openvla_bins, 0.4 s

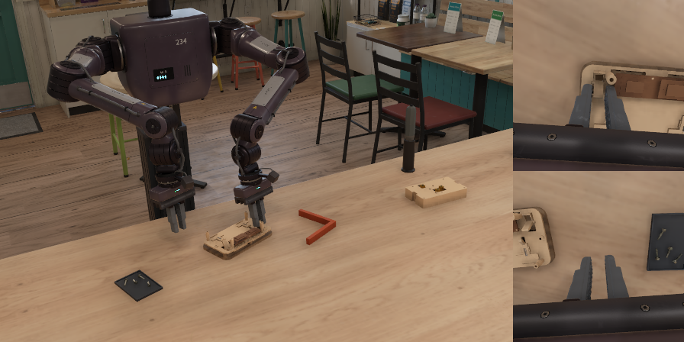R -206 145 1605, 12 93 33, -71 32 -63, 15. L 8 146 1774, 18 94 28, -70 32 -63, 15. Base. Camera 1662, -5 -91 -41

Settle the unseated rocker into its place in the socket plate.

128 128 128 128 128 128 35 128 127 128 129 127 130 0 128 128 128
